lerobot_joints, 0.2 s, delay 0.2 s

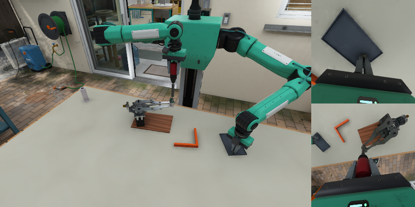R joints 101 23 -82 121 -75 95 -80, 398 -20 1107, 0 0 -100, 0 -100 0, 37. L joints 60 62 -85 103 -109 72 -168, 525 366 775, 0 0 -100, 52 86 0, 5. Torso joints 644. Base. Camera 1177 195 1510, -73 -31 -61, -37 93 -3
{"right_j1.pos": 101.0, "right_j2.pos": 22.9, "right_j3.pos": -81.7, "right_j4.pos": 121.4, "right_j5.pos": -74.8, "right_j6.pos": 94.9, "right_j7.pos": -79.9, "right_grip.pos": 33, "left_j1.pos": 60.4, "left_j2.pos": 61.6, "left_j3.pos": -85.1, "left_j4.pos": 102.6, "left_j5.pos": -109.2, "left_j6.pos": 72.3, "left_j7.pos": -167.7, "left_grip.pos": 4, "t1.pos": 643.7, "forward.pos": 0.0, "left.pos": 0.0, "turn_left.pos": 0.0}

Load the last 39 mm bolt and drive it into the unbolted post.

{"right_j1.pos": 100.8, "right_j2.pos": 22.9, "right_j3.pos": -81.9, "right_j4.pos": 121.4, "right_j5.pos": -75.1, "right_j6.pos": 94.9, "right_j7.pos": -79.9, "right_grip.pos": 0, "left_j1.pos": 60.4, "left_j2.pos": 61.6, "left_j3.pos": -85.1, "left_j4.pos": 102.6, "left_j5.pos": -109.2, "left_j6.pos": 72.3, "left_j7.pos": -167.7, "left_grip.pos": 0, "t1.pos": 643.8, "forward.pos": 0.0, "left.pos": 0.0, "turn_left.pos": 0.0}
